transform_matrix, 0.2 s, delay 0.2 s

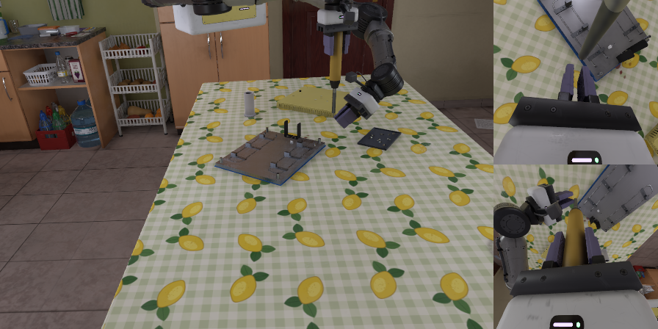R 553 99 328, 0 0 -100, -21 -98 0, 31. L 562 125 116, -21 -75 -62, -97 26 0, 11. Base. Camera 1434 -613 571, -80 38 -47, 46 89 -6
right matrix: 0.977 -0.214 -0.002 0.553 -0.214 -0.977 0.005 0.099 -0.003 -0.004 -1.000 0.328; gripper: 0.031
left matrix: -0.159 -0.966 -0.206 0.562 -0.604 0.260 -0.753 0.125 0.781 0.004 -0.625 0.116; gripper: 0.011
base: 0.000 0.000 0.000

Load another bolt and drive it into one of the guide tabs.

right matrix: 0.977 -0.214 -0.001 0.528 -0.214 -0.977 0.005 0.084 -0.002 -0.005 -1.000 0.306; gripper: 0.000
left matrix: -0.211 -0.963 -0.167 0.559 -0.729 0.269 -0.630 0.162 0.652 -0.011 -0.759 0.110; gripper: 0.024
